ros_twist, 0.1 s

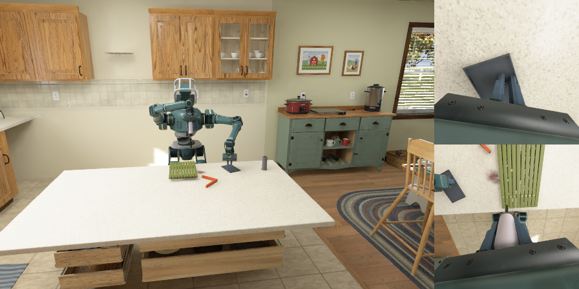R 438 18 1078, 0 0 -100, 17 -99 0, 33. L 548 310 777, 0 0 -100, -20 -98 0, 11. Base. Camera 2499 -86 1568, -95 14 -29, 15 99 0

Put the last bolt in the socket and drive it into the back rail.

right_twist: {linear: {x: 0.000, y: 0.000, z: 0.000}, angular: {x: 0.00, y: 0.00, z: 0.00}}
right_gripper: {position: 0.001}
left_twist: {linear: {x: 0.000, y: 0.000, z: 0.000}, angular: {x: 0.00, y: 0.00, z: 0.00}}
left_gripper: {position: 0.000}
cmd_vel: {linear: {x: 0.000, y: 0.000}, angular: {z: 0.00}}
